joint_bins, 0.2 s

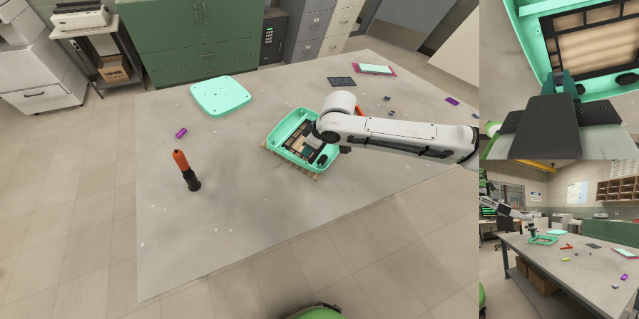R joints 76 77 -111 113 62 -73 16, 781 -208 825, 12 -5 -99, 48 -87 10, 18. Torso joints 425. Base. Head -20 56. Camera 509 171 1334, 52 -19 -83, -34 -94 0

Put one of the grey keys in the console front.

127 127 127 126 126 128 128 24 129 128 128 128 128 128
